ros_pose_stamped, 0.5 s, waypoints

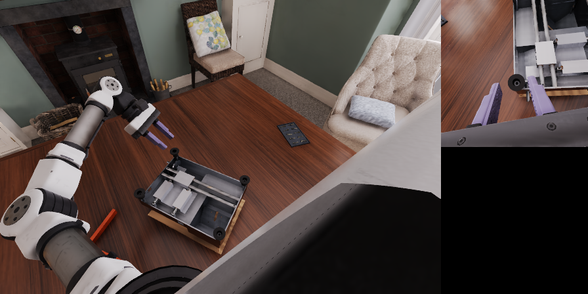R 726 -168 194, -55 -41 -73, -61 79 1, 40. Base. Head -35 48. Camera 234 -45 690, 55 -38 -74, -57 -82 0
pose: {position: {x: 0.7264, y: -0.1681, z: 0.1939}, orientation: {x: 0.300, y: -0.879, z: 0.115, w: 0.351}}
gripper: {position: 0.0402}
base: {forward: 0.0000, left: 0.0000, turn_left: 0.000}
head: {pan: -0.612, tilt: 0.839}

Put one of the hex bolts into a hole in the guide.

pose: {position: {x: 0.7261, y: -0.1682, z: 0.1939}, orientation: {x: 0.300, y: -0.879, z: 0.115, w: 0.352}}
base: {forward: -0.0057, left: -0.0241, turn_left: 0.000}
